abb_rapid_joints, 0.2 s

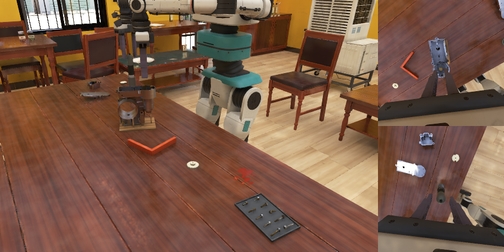R joints 104 58 -106 108 -84 84 129, 439 -280 209, 0 0 -100, -98 -18 0, 56. L joints 96 21 -95 70 -84 89 24, 558 120 225, 0 0 -100, -42 -91 1, 22. Torso joints 396. Base. Camera 1066 1151 553, -52 -73 -44, -82 57 1
T_ROB_R: MoveAbsJ [103.6,57.5,-105.6,107.8,-84.2,83.9,128.8], vmax, fine, tool0;
T_ROB_R: g_MoveTo 56.3;
T_ROB_L: MoveAbsJ [95.7,20.9,-95.3,70.1,-83.8,88.8,23.8], vmax, fine, tool0;
T_ROB_L: g_MoveTo 21.9;
Set_torso [395.9];
Set_base [0.0,0.0,0.0];

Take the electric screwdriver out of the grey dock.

T_ROB_R: MoveAbsJ [100.5,57.2,-108.0,107.8,-87.3,79.4,129.2], vmax, fine, tool0;
T_ROB_L: MoveAbsJ [95.4,20.9,-95.5,70.2,-84.1,88.4,23.9], vmax, fine, tool0;
Set_torso [399.7];
